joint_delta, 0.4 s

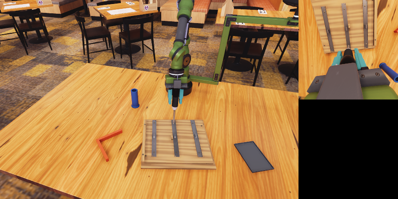R joints 32 -2 37 126 -7 49 -33, 340 40 163, 23 7 -97, 35 -94 2, 39. Camera 1059 164 720, -75 -26 -60, -31 95 -2

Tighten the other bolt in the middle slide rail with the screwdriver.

R499499496495493522466491
